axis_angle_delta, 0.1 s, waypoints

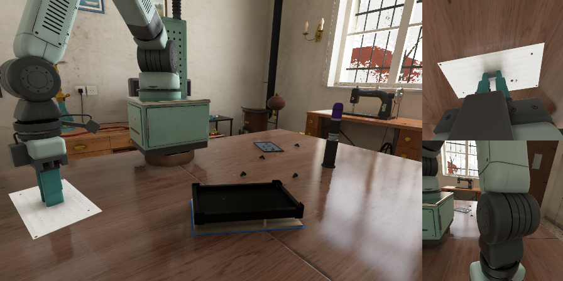R 296 -370 80, 0 0 -100, -96 -28 0, 17. Camera 793 -322 307, -81 53 -27, 54 84 2

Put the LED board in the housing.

position: 5.5 13.2 0.9; rotation: 0.02 0.01 1.00 16.9; gripper: 1.1
